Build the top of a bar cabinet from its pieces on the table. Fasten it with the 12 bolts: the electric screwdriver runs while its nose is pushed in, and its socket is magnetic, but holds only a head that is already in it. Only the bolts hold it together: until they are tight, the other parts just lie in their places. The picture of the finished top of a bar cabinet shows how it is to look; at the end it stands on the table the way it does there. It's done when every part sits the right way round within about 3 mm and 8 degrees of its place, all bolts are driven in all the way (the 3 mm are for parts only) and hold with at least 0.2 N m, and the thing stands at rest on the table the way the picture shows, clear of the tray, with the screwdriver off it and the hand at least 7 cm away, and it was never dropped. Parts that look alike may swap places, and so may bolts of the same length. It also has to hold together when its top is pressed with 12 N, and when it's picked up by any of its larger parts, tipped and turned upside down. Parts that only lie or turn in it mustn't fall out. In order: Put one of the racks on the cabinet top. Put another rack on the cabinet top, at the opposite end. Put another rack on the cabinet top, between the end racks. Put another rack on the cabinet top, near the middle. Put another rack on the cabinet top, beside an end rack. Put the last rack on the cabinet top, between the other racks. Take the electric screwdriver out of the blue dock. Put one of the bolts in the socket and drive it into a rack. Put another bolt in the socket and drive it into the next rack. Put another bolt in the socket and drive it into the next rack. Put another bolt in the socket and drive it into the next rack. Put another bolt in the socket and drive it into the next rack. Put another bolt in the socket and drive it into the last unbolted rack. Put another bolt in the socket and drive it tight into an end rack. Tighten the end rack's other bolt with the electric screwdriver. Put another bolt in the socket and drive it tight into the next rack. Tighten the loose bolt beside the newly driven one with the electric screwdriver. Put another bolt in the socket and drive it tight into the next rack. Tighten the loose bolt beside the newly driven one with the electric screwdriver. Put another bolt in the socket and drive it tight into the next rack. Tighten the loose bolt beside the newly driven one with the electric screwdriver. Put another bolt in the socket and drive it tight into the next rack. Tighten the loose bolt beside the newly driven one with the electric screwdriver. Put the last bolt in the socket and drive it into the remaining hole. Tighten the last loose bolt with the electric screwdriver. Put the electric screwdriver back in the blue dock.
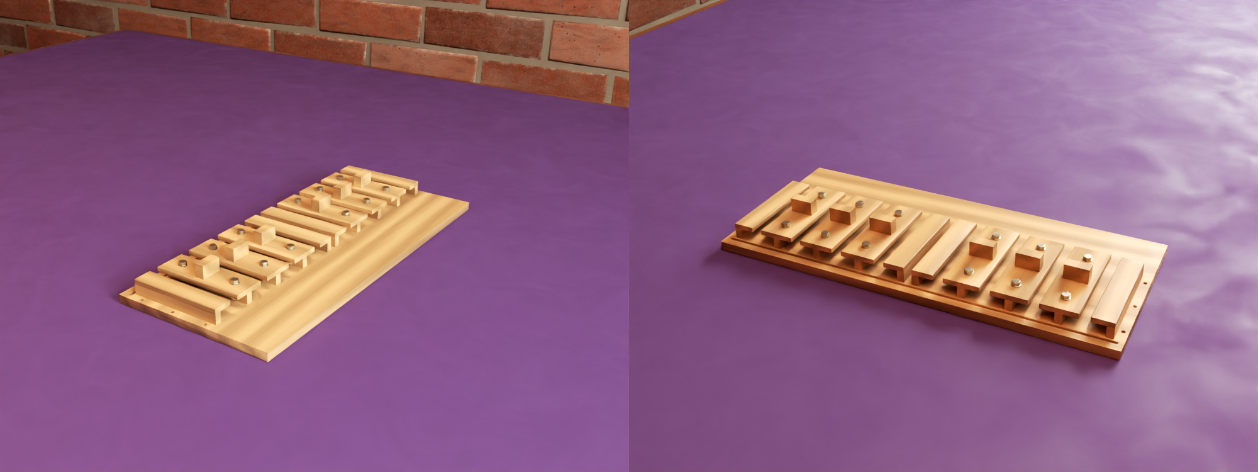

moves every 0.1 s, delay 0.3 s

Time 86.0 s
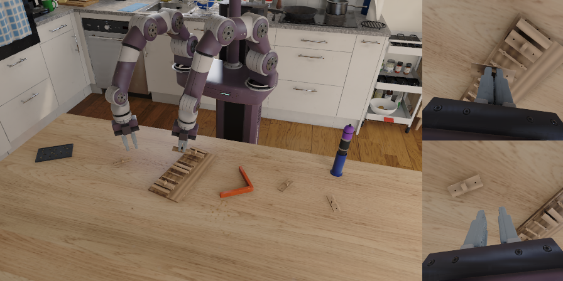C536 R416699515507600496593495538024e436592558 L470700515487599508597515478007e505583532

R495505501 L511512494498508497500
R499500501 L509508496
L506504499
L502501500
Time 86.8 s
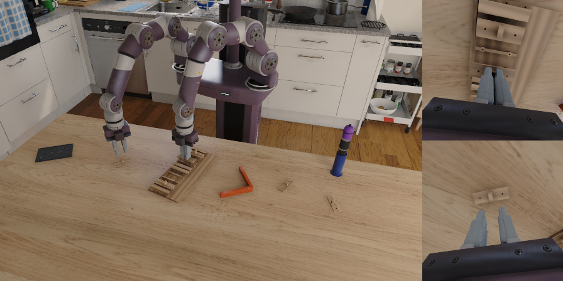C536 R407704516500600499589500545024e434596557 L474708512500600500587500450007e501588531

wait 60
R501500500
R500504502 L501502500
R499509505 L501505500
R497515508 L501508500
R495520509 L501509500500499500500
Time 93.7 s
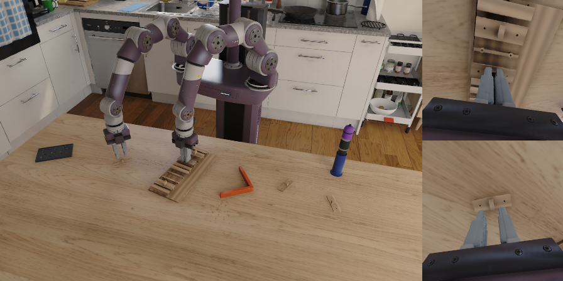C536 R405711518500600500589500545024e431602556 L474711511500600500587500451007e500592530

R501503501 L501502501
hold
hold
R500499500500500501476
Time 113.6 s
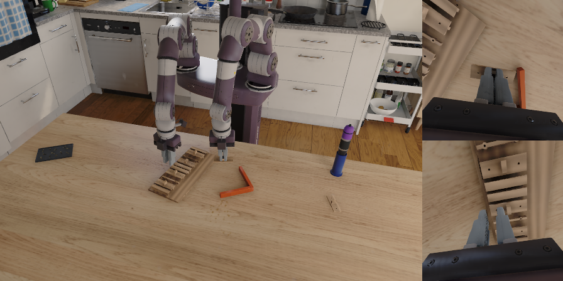C536 R455703504500600499587500450018e461593549 L507704507506600507598495483007e518581523

R465493543 L456502519497517505500
R467493543 L463507517498513504500
R467493542 L473510513499508503500
R466493543 L484510508499504502500
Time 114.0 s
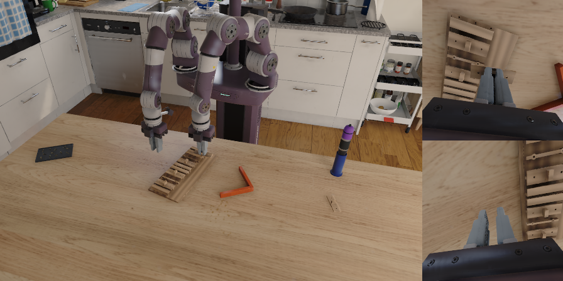C536 R440701522500600499587499450018e452585558 L487704515502600501590499456007e508582532

R466493543 L492508504
R466494544
R467495542
R469496540
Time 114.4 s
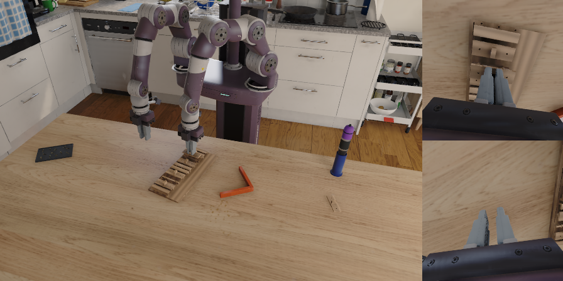C536 R426698539500600499587499450018e443580569 L479708519500600500586500449007e502586535

R474497533
R481497524
R489498514
R496499506500500501500
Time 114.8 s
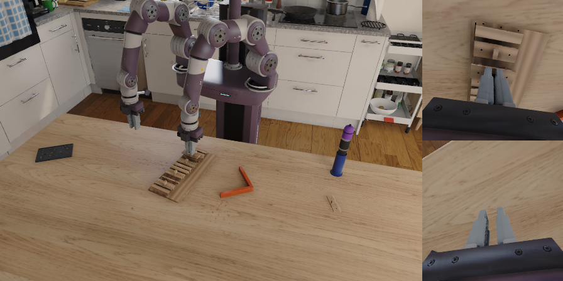C536 R413697556500600499587499450018e435577578 L479708519499600500586500449007e502586535

R500499502
hold
hold
hold
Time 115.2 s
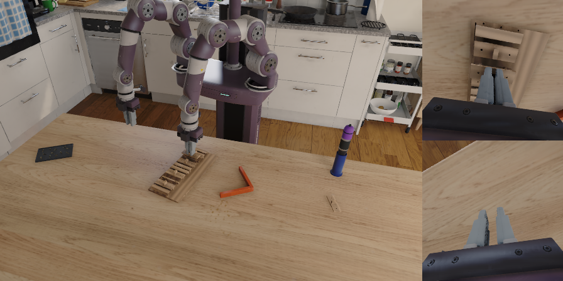C536 R410696559500600499587500450018e434577581 L479708519499600500586500449007e502586535

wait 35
L501500500
L501502501
L500505501500499500500
L500508501
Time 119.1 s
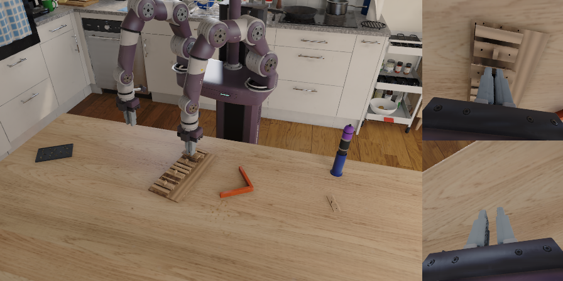C536 R410696559500600499587500450018e434577581 L479708519499600500586500449007e502587534

L501510501500499500500
L501508501
L501506501
L500503501
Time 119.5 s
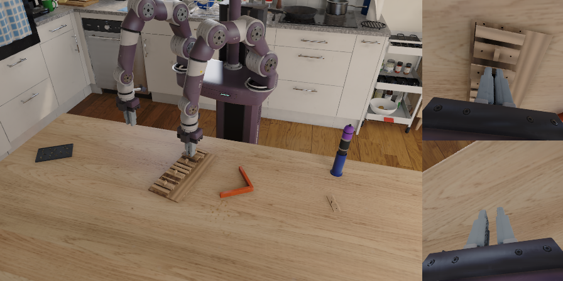C536 R410696559500600499587500450018e434577581 L478711519500600500587500450007e501589534

hold
L501500500
hold
hold
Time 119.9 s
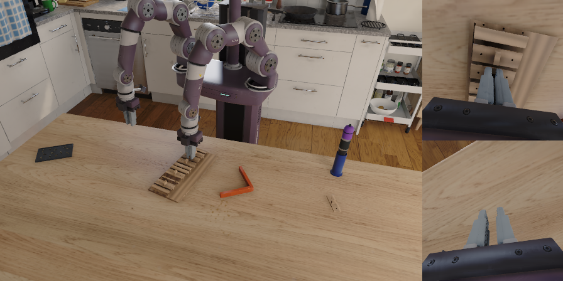C536 R410696559500600499587500450018e434577581 L478713520500600500587500451007e500591534

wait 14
L502499500
L502500500
hold
hold
L500501500500500500514
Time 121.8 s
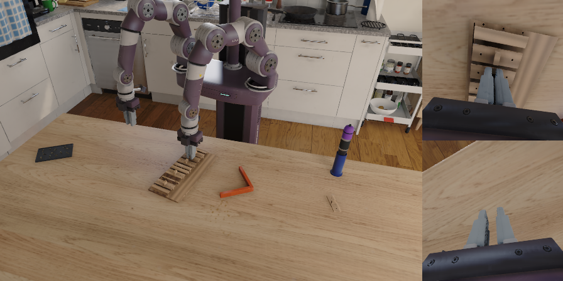C536 R410696559500600499587500450018e434577580 L479713520500600500587500451007e500591533

L500501500500500500511
L501500500
hold
hold
hold
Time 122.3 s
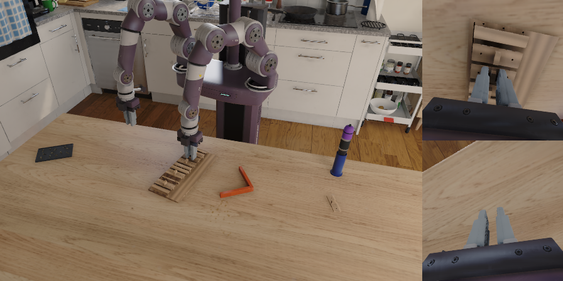C536 R410696559500600499587500450018e434577580 L478713519500600500587500451018e500591533

L501498500
L501493501
L502487500500501500506
L507481498501502500500
L516480494501503499500
L527483487502506499500
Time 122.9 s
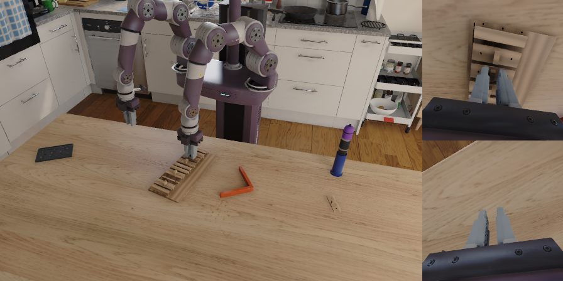C536 R410696559500600499587500450018e434577581 L479711519500600500587500450018e501589534

L537489482503508498500
L545494480503510498500
L549497479503511498500
L550498478503511498500
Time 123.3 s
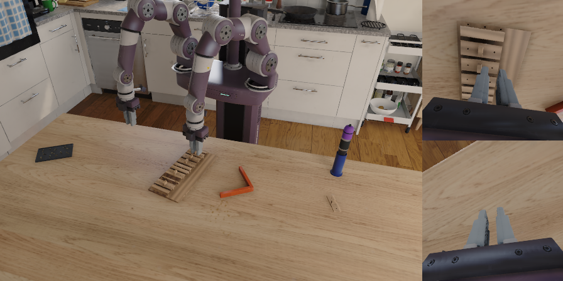C536 R410696559500600499587500450018e434577581 L489704515501600503583501444024e509582530

L550498478502511499500
L551498477501511500500
L551498476500511500500
L550498477500512501500
